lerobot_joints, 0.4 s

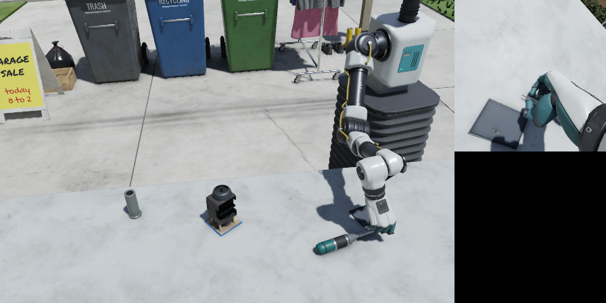R joints 42 21 71 29 -94 -7, 561 -361 796, -36 12 -93, 93 11 -34, 3, tips 17 34 106, 18 61 108, 6 43 74, -10 40 66, -21 39 59. Torso joints 288. Base. Camera 1325 -998 1750, -80 16 -58, 24 97 -6
{"j1.pos": 42.2, "j2.pos": 21.1, "j3.pos": 71.2, "j4.pos": 28.6, "j5.pos": -94.5, "j6.pos": -6.9, "grip.pos": 4, "thumb_x.pos": 17.3, "thumb_y.pos": 33.5, "thumb_z.pos": 106.5, "index_x.pos": 18.3, "index_y.pos": 60.5, "index_z.pos": 107.8, "middle_x.pos": 6.1, "middle_y.pos": 43.4, "middle_z.pos": 74.1, "ring_x.pos": -9.8, "ring_y.pos": 40.4, "ring_z.pos": 65.6, "little_x.pos": -21.4, "little_y.pos": 38.7, "little_z.pos": 59.4, "t1.pos": 287.8, "forward.pos": 0.0, "left.pos": 0.0, "turn_left.pos": 0.0}

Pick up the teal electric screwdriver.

{"j1.pos": 39.6, "j2.pos": 30.9, "j3.pos": 73.6, "j4.pos": 36.2, "j5.pos": -84.9, "j6.pos": -11.2, "grip.pos": 3, "thumb_x.pos": 17.2, "thumb_y.pos": 34.2, "thumb_z.pos": 106.5, "index_x.pos": 18.2, "index_y.pos": 60.2, "index_z.pos": 108.4, "middle_x.pos": 6.2, "middle_y.pos": 43.5, "middle_z.pos": 73.7, "ring_x.pos": -9.8, "ring_y.pos": 40.5, "ring_z.pos": 65.6, "little_x.pos": -21.1, "little_y.pos": 38.7, "little_z.pos": 59.1, "t1.pos": 287.8, "forward.pos": 0.2, "left.pos": 0.1, "turn_left.pos": 0.0}
